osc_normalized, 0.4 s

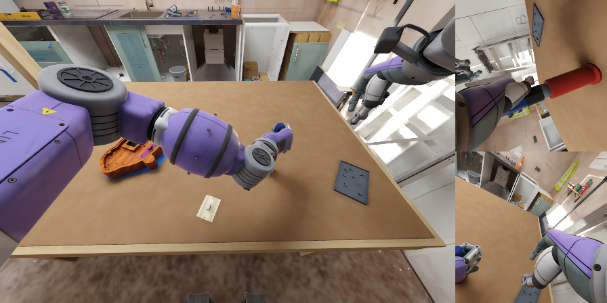R 482 -293 1031, 0 0 -100, 94 -34 0, 20, tips 15 22 124, 15 72 125, 6 44 74, -10 40 66. L 548 -132 906, 93 11 -34, -12 99 0, 0, tips 55 -100 78, 22 -61 93, 5 -54 88, -12 -49 80. Base. Head 0 50. Camera 181 0 1248, 64 0 -77, 0 -100 0

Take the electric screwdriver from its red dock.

[0.000, 0.000, 0.000, 0.000, 0.000, 0.000, 0.57, 0.000, 0.000, 0.000, 0.000, 0.000, 0.000, 0.000, 0.000, 0.000, 0.000, 0.000, 0.000, 0.011, -0.007, -0.005, 0.000, 0.000, 0.000, 1.00, -0.007, -0.001, -0.001, 0.000, 0.009, -0.009, 0.001, 0.013, -0.010, 0.000, 0.007, -0.005, 0.000, 0.000, 0.000, 0.000, 0.000]
